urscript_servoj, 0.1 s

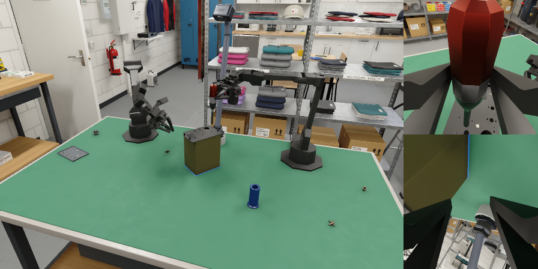R joints 34 -11 124 49 62 37, 247 -182 926, -21 66 -72, -48 -71 -51, 38. L joints 88 -3 95 -69 60 -98, 242 36 1119, 83 -46 -32, -47 -88 3, 33. Camera 1341 318 1507, -85 -26 -45, -29 96 0
servoj([0.5900, -0.1895, 2.1725, 0.8472, 1.0901, 0.6378]) # right
rq_move(110) # right
servoj([1.5329, -0.0599, 1.6552, -1.2121, 1.0531, -1.7040]) # left
rq_move(129) # left

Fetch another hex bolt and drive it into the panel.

servoj([0.6321, -0.1926, 2.1725, 0.6994, 1.1009, 0.5266]) # right
rq_move(36) # right
servoj([1.5348, -0.0779, 1.7011, -1.2315, 1.0502, -1.6872]) # left
rq_move(147) # left
